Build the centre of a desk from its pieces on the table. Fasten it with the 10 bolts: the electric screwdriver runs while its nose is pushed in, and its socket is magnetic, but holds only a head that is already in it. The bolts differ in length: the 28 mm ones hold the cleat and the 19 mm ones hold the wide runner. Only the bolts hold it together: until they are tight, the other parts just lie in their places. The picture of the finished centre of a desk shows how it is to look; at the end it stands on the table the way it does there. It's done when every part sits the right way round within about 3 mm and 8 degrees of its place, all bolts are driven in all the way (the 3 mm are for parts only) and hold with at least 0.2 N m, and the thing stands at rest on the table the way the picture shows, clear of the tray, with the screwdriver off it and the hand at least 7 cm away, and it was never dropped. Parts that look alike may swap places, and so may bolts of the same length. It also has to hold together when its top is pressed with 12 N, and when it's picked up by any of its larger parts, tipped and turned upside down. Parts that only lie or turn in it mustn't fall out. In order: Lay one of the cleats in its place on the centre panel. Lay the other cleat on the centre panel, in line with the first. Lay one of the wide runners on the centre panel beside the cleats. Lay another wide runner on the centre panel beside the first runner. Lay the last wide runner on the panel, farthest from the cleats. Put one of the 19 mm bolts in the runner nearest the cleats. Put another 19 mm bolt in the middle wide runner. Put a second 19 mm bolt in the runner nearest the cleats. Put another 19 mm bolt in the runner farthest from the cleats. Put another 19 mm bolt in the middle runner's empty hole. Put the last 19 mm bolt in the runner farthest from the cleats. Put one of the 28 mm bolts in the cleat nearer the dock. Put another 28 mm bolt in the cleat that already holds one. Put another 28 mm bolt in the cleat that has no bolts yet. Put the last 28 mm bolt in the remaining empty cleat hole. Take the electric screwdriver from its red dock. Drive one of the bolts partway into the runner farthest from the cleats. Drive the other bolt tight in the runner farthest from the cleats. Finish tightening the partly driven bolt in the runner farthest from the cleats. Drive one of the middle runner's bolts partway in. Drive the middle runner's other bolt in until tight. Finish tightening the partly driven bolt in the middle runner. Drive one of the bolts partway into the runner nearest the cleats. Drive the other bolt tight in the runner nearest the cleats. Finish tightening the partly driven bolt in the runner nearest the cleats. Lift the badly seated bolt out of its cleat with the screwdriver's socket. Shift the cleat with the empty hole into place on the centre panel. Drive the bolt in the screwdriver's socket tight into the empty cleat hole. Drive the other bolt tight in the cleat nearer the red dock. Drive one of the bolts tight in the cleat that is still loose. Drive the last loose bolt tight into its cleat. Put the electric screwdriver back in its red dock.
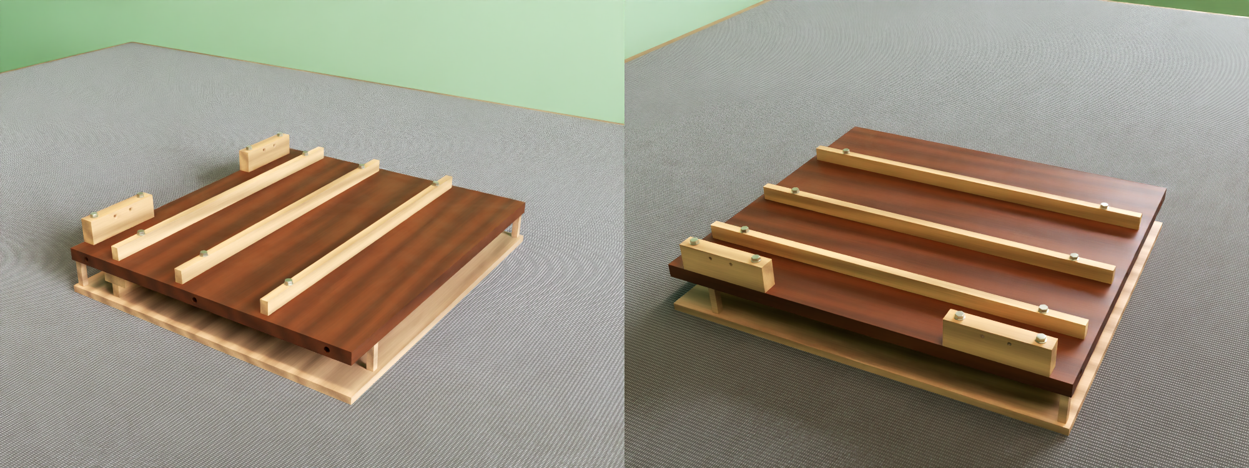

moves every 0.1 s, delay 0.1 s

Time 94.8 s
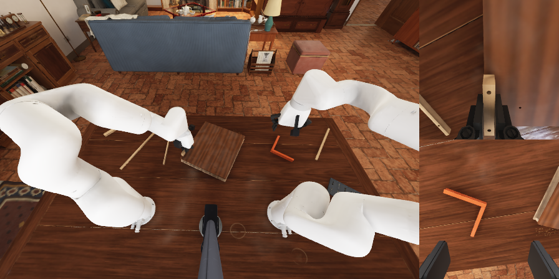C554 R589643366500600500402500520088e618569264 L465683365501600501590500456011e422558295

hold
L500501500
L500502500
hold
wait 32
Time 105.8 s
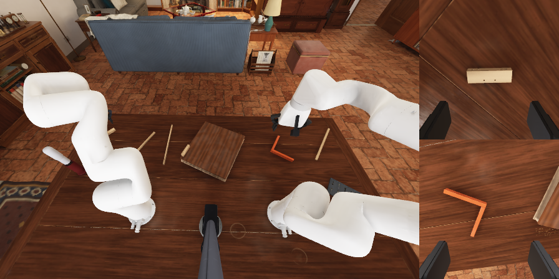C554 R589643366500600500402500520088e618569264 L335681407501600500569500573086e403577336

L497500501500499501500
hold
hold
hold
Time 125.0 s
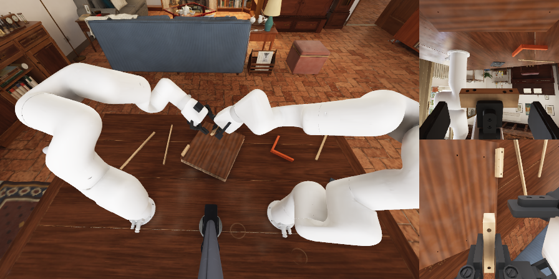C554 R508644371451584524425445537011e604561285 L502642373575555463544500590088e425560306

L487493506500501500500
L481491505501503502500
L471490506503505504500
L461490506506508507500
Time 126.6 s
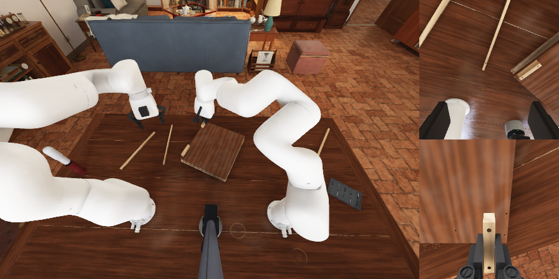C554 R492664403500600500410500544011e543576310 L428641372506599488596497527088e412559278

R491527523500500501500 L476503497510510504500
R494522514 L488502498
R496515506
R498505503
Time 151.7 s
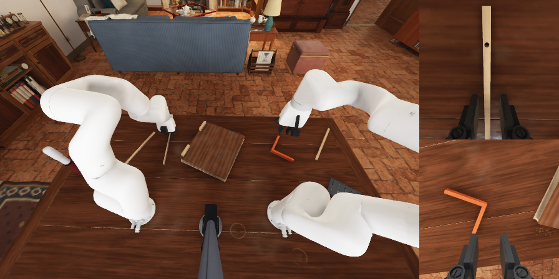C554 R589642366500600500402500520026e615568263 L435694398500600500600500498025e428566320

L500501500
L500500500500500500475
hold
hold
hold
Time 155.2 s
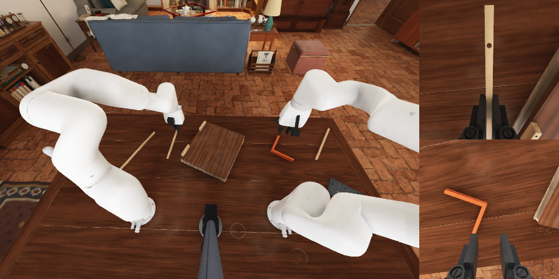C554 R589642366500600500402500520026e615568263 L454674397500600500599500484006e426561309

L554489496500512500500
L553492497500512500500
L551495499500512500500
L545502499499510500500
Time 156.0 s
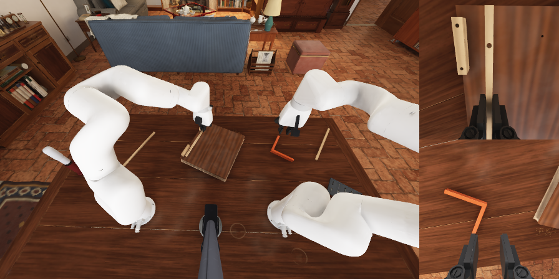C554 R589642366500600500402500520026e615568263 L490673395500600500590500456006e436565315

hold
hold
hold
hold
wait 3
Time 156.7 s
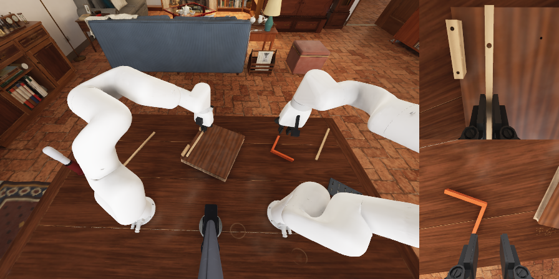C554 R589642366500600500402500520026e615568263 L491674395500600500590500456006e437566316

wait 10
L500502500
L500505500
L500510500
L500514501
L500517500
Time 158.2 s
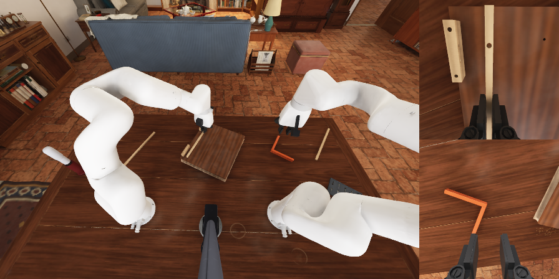C554 R589642366500600500402500520026e615568263 L491677395500600500590500456006e438567317

L501516500e508504504
L501513499
L501507500
L500503501
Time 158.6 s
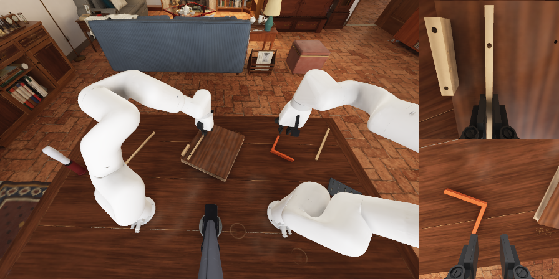C554 R589642366500600500402500520026e615568263 L492683395500600500590500456006e441568319

L500501501
hold
hold
hold
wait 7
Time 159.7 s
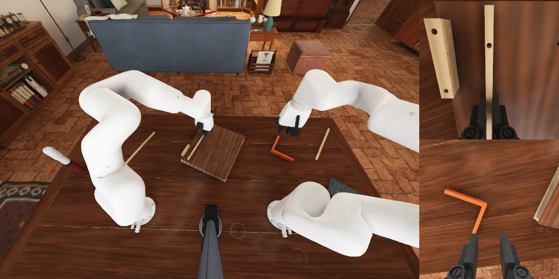C554 R589642366500600500402500520026e615568263 L491684395500600500590500456006e441569320

hold
hold
hold
L500500499
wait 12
L500501500
hold
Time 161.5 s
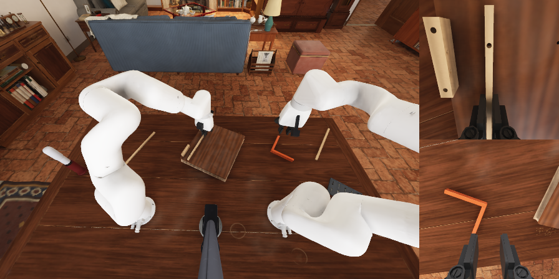C554 R589642366500600500402500520026e615568263 L492684395500600500590500456006e441569320

hold
hold
L500500500
hold
hold
L500501500
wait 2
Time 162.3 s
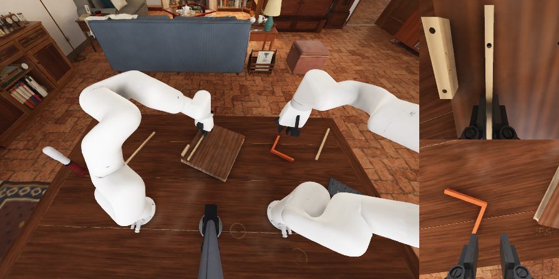C554 R589642366500600500402500520026e615568263 L492684395500600500590500456006e441569320

L500500500
hold
hold
L500501500
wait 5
Le494500504
hold
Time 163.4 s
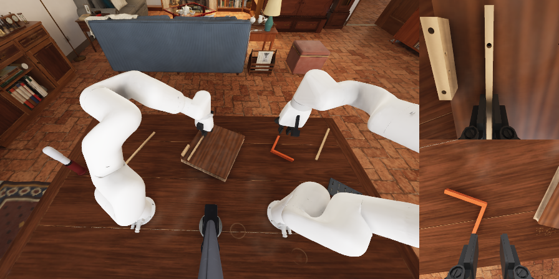C554 R589642366500600500402500520026e615568263 L492685395500600500590500456006e441569320

hold
hold
hold
hold
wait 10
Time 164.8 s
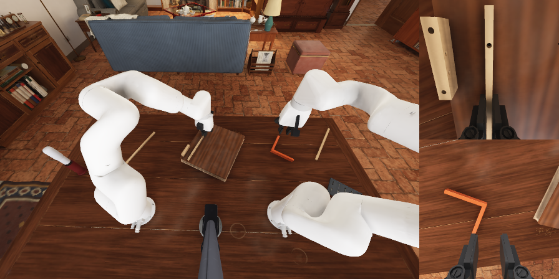C554 R589642366500600500402500520026e615568263 L492685395500600500590500456006e440569321

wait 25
L500500500500500500515
hold
hold
hold
hold
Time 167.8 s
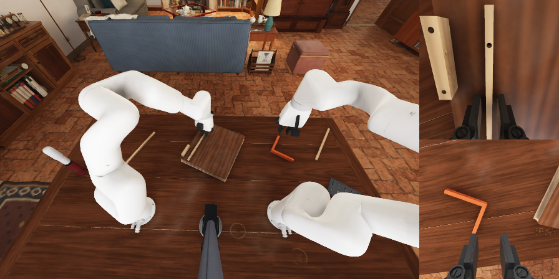C554 R589642366500600500402500520026e615568263 L491685395500600500590500456022e440569321

hold
L500499500
R504501501500504500500 L500494500
R509503502500510500505 L499487501
R516505504500519500500e495497501 L496476500500499500500
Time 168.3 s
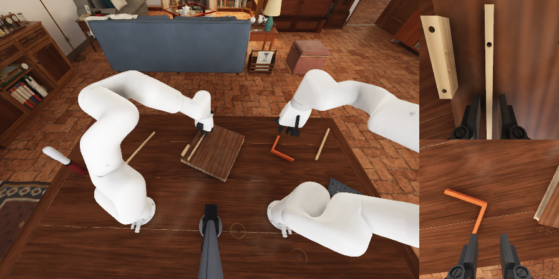C554 R589642366500600500403500523026e615568263 L491684395500600500590500456021e439569321

R522508506500526500503 L489468496500497500500
R526510507500530500500 L480465493500495500500
R527510507500532500500 L470468490499493500500
R528509507500533500500 L462471489500491500500
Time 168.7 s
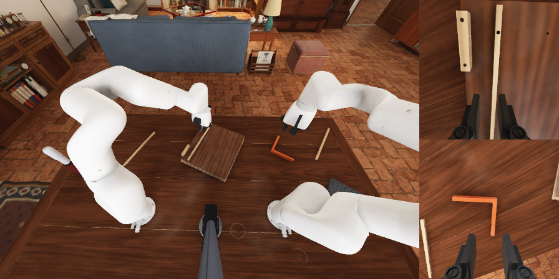C554 R598646368500600500417500555029e611566264 L487672393500600500591500459021e434564313

R528509506500533500500e489494507 L457476488500489501500
R528509506501532500500 L454480485499489501500
R528510507501533500500 L452480483499489500500
R527508508500533500500 L451482481499489500500
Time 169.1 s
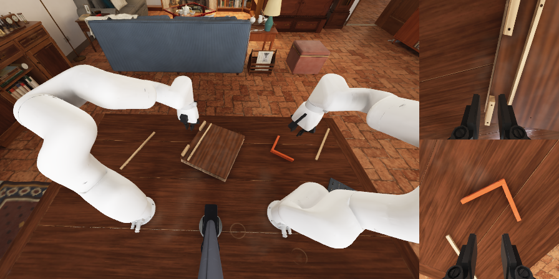C554 R610650371500600500453500588029e605563267 L469661388500600501596500473021e424559300

R528508507500532500500 L453486480499489500500
R530508507501533499500 L451484484500488500500
R529509507500532499500 L453483488500489501500
R530510507500532500500 L453483487499489501500
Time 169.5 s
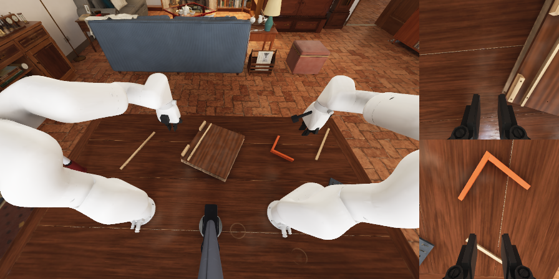C554 R623653374500600500502500600029e599560275 L448653380501600501600499490021e415558284

R529511508501532500500 L456483486499489500500
R529511507501532500500 L458483485499490500500
R526511507500532500500 L461484486499491501500
R528511506500532499500 L471488489499493501500
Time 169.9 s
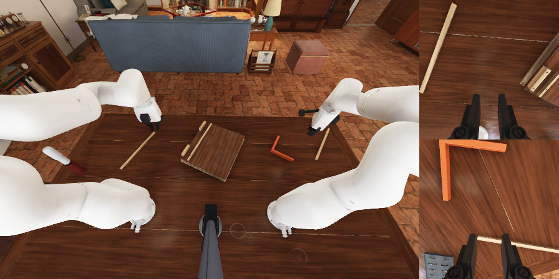C554 R635658378499600500549500587029e593559288 L428645374501600501600499507021e411560271

R527511506500532499500 L479491493500495501500
R529510506501533500500 L490496497
R528509507501533500500e488509536 L497499499
R528509506500532500500
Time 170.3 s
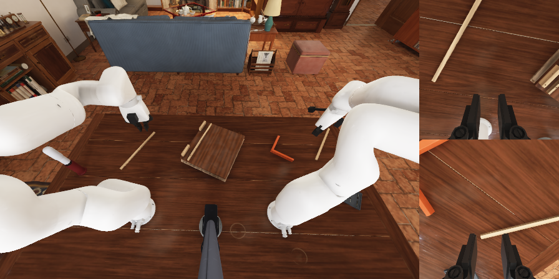C554 R648663380500600500585500553029e588560302 L419642370500600501599499514021e410562265

R527509507500531499500 L500499501
R530510505500533499500
R527510506500532500500
R528509505500532500500
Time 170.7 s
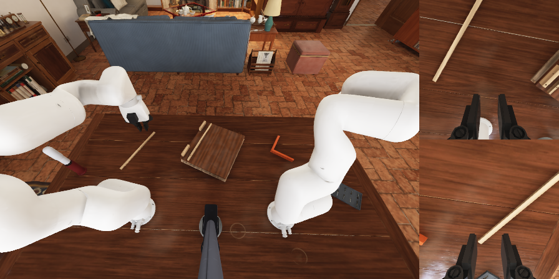C554 R660667383500600500600500506029e585566318 L419642370500600500599500514021e410562265

R528509506501532500500
R527510507501530500500
R526510506500528500500
R520507505500521500500
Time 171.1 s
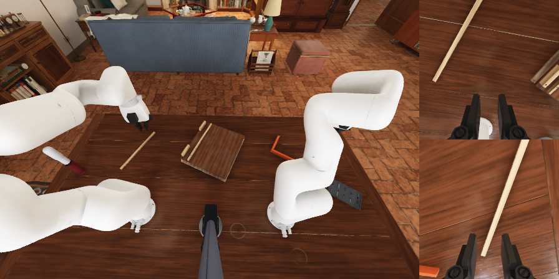C554 R672671386500600500591500459029e588574330 L419642370500600500599500514021e411562265

R512503503500513499500
R507501501500507499500
hold
hold
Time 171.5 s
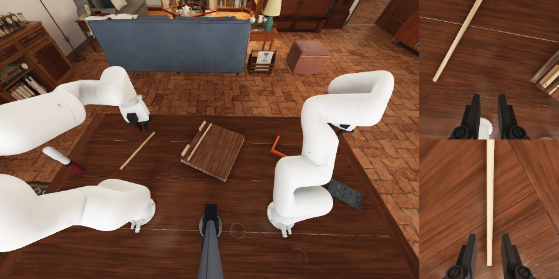C554 R678673387500600499579500439029e591579335 L419642370500600500599500514021e411562265

hold
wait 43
R500501500
R500506500
R499513500
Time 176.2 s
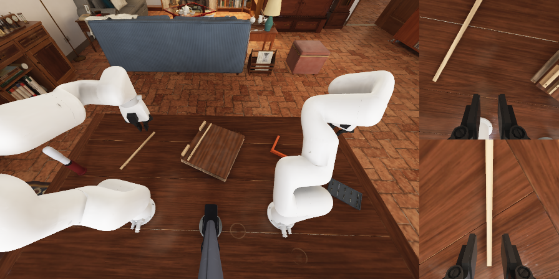C554 R678673387500600500579500439029e591579335 L419642370500600500599500514021e411562265

R499524499
R500532500
R500536499
R499531499
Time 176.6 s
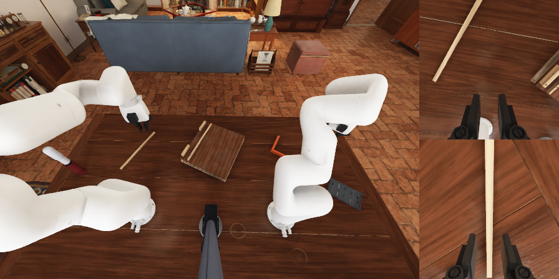C554 R678683387500600499579500439029e592583338 L419642370500600500599500514021e411562265

R500525499
R499521500
R501512500
R501507500
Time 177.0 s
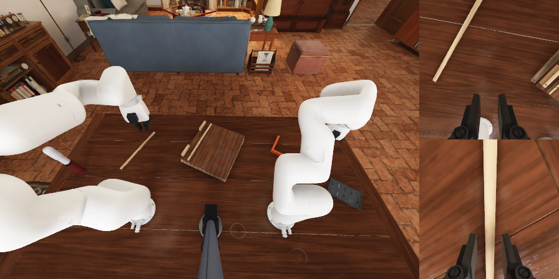C554 R678694387500600499579500439029e594587342 L419642370500600500599500514021e410562265

R500503500
R500501500
hold
R500501500500500500471
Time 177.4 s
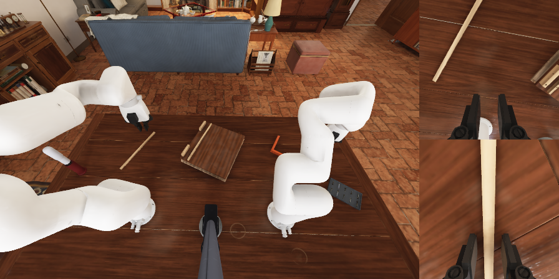C554 R678696387500600500579500439029e594588342 L419642370500600500599500514021e411562265

hold
hold
hold
R500501500
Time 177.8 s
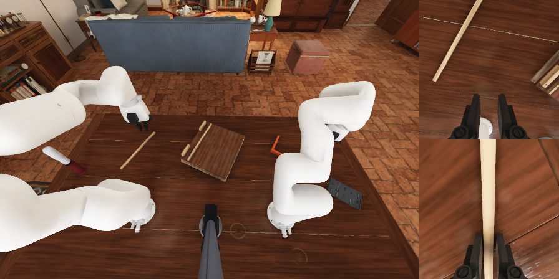C554 R678696387500600500579500439012e594588342 L419642370500600500599500514021e411562265

hold
hold
hold
hold
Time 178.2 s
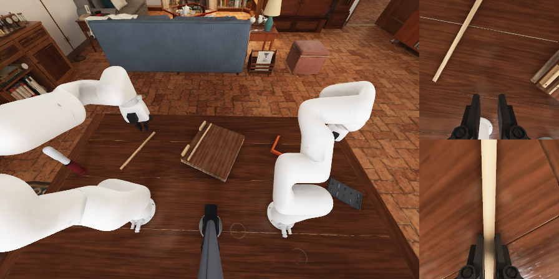C554 R678696387500600500579500439011e594588342 L419642370500600500599500514021e411562265

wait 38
R500499500 L501500500500500499500
R500493499 L507500502500500497500
R498483499500499500500 L515500504501501493505
R495468500501496500500 L527500507501502488500
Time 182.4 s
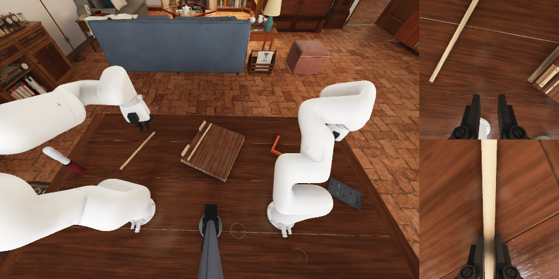C554 R678694386500600500579500439011e594587342 L421642371503600501599497514021e410562265

R487459501500491500500 L537499509501503483504
R475460502500483500500 L546497511502504479500
R461470504499476500500 L548495511502503477500
R454481503499471500500 L549495509502503477500e490499512
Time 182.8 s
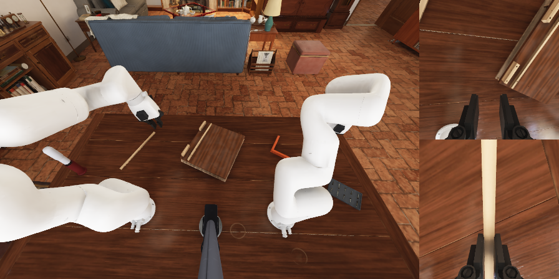C554 R670678387500600501589500455011e589578334 L438641375529596502595471509025e408561269

R452486504499467500500 L550496508502504476500
R452489501499466500500 L550497508502504476500
R452490500499466501500 L549496509501503476505
R453488499500466501500 L549495511501503477500
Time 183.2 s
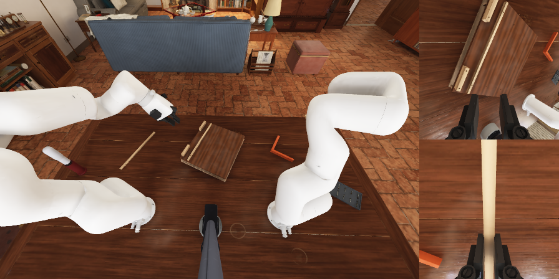C554 R649672388501600500600499503011e582568320 L460639379559581501581441503025e406560276

R451488499500466500500 L548495510501503478500
R451488500500466500500 L546495508501503482500
R449489500499466500500 L542495506501502485497
R449490499499466500500 L536496503501501490500
